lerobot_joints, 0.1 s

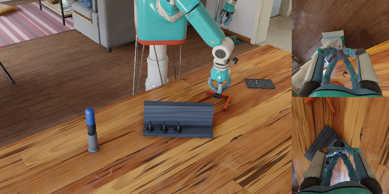R joints 34 129 -84 115 136 -41 70, 193 -579 978, 10 21 -97, -18 -96 -23, 8, tips 0 -12 123, 11 0 123, 0 10 122, -11 0 123. L joints 64 54 -66 77 -85 95 71, 469 320 941, -30 -4 -95, 77 58 -27, 26, tips 0 19 123, 19 0 123, 0 -20 123, -19 0 123. Torso joints 513. Base. Camera -208 -1741 1702, 7 84 -54, 100 -8 0
{"right_j1.pos": 33.7, "right_j2.pos": 129.1, "right_j3.pos": -83.5, "right_j4.pos": 114.8, "right_j5.pos": 136.2, "right_j6.pos": -40.7, "right_j7.pos": 69.5, "right_grip.pos": 7, "right_thumb_x.pos": 0.0, "right_thumb_y.pos": -12.1, "right_thumb_z.pos": 122.7, "right_index_x.pos": 11.1, "right_index_y.pos": 0.0, "right_index_z.pos": 122.7, "right_middle_x.pos": 0.0, "right_middle_y.pos": 9.7, "right_middle_z.pos": 122.3, "right_ring_x.pos": -10.6, "right_ring_y.pos": 0.0, "right_ring_z.pos": 122.8, "left_j1.pos": 64.3, "left_j2.pos": 54.3, "left_j3.pos": -66.5, "left_j4.pos": 77.5, "left_j5.pos": -85.5, "left_j6.pos": 94.7, "left_j7.pos": 70.7, "left_grip.pos": 20, "left_thumb_x.pos": 0.0, "left_thumb_y.pos": 19.5, "left_thumb_z.pos": 122.9, "left_index_x.pos": 19.5, "left_index_y.pos": 0.0, "left_index_z.pos": 123.1, "left_middle_x.pos": 0.0, "left_middle_y.pos": -19.7, "left_middle_z.pos": 123.3, "left_ring_x.pos": -19.5, "left_ring_y.pos": 0.0, "left_ring_z.pos": 123.1, "t1.pos": 512.7, "forward.pos": 0.0, "left.pos": 0.0, "turn_left.pos": 0.0}

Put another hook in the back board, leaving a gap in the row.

{"right_j1.pos": 31.3, "right_j2.pos": 128.3, "right_j3.pos": -87.3, "right_j4.pos": 108.1, "right_j5.pos": 144.5, "right_j6.pos": -43.0, "right_j7.pos": 78.2, "right_grip.pos": 0, "right_thumb_x.pos": 0.0, "right_thumb_y.pos": -7.2, "right_thumb_z.pos": 120.1, "right_index_x.pos": 6.2, "right_index_y.pos": -3.0, "right_index_z.pos": 120.4, "right_middle_x.pos": 0.0, "right_middle_y.pos": 5.4, "right_middle_z.pos": 120.0, "right_ring_x.pos": -4.6, "right_ring_y.pos": -3.0, "right_ring_z.pos": 119.8, "left_j1.pos": 64.3, "left_j2.pos": 54.3, "left_j3.pos": -66.5, "left_j4.pos": 77.5, "left_j5.pos": -85.5, "left_j6.pos": 94.7, "left_j7.pos": 70.7, "left_grip.pos": 21, "left_thumb_x.pos": 0.0, "left_thumb_y.pos": 19.5, "left_thumb_z.pos": 122.9, "left_index_x.pos": 18.7, "left_index_y.pos": 0.0, "left_index_z.pos": 123.1, "left_middle_x.pos": 0.0, "left_middle_y.pos": -19.8, "left_middle_z.pos": 123.4, "left_ring_x.pos": -19.0, "left_ring_y.pos": 0.0, "left_ring_z.pos": 123.1, "t1.pos": 512.7, "forward.pos": 0.0, "left.pos": 0.0, "turn_left.pos": 0.0}
